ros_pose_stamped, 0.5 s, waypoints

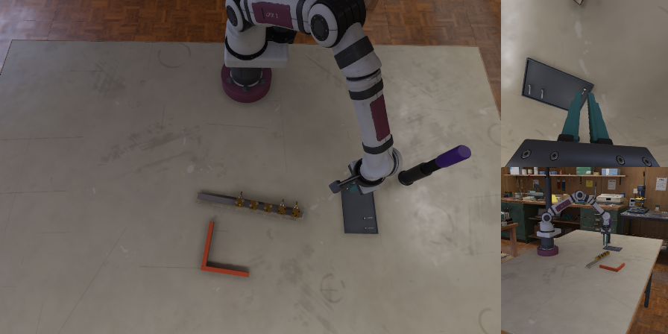R 379 309 45, -4 13 -99, -95 -31 0, 12. Camera 559 9 781, -30 1 -95, -1 100 1
pose: {position: {x: 0.3793, y: 0.3094, z: 0.0455}, orientation: {x: -0.806, y: 0.588, z: 0.055, w: 0.042}}
gripper: {position: 0.0120}

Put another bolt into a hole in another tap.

pose: {position: {x: 0.3787, y: 0.3125, z: 0.0306}, orientation: {x: -0.805, y: 0.586, z: 0.070, w: 0.051}}
